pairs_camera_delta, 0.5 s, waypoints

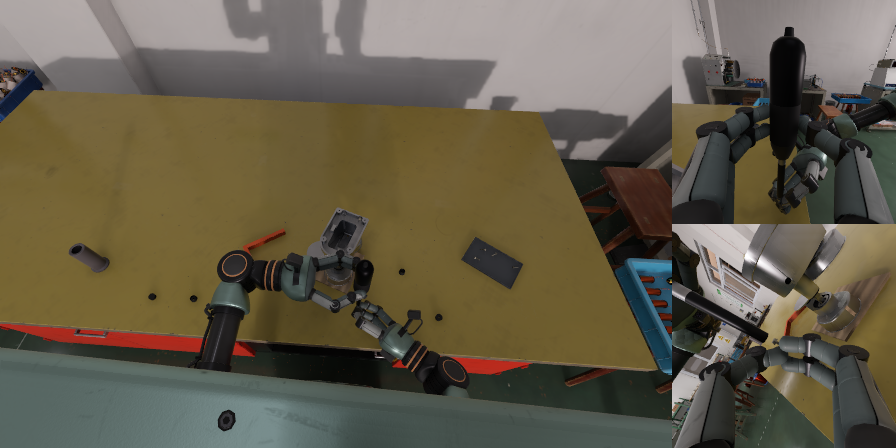R 46 194 700, -74 -52 43, 45 8 89, 0, tips 0 -5 129, 12 4 130, -12 4 129. L 44 112 572, 100 7 -7, -10 84 -53, 26, tips 0 22 145, 12 -21 146, -12 -21 146. Base. Camera 799, 0 -54 -84

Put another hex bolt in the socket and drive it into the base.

R: position x=+1 y=-4 z=-5 rotation rx=+10.8 ry=+6.4 rz=-5.5 thumb thumb_x=+0 thumb_y=+2 thumb_z=-2 index index_x=+0 index_y=-1 index_z=-1 middle middle_x=+0 middle_y=-1 middle_z=-1 | L: position x=+0 y=+0 z=+0 grip=-15 thumb thumb_x=+0 thumb_y=-24 thumb_z=-11 index index_x=+0 index_y=+18 index_z=-6 middle middle_x=+0 middle_y=+18 middle_z=-6 | base forward=+0 left=+0 turn_left=+0.0
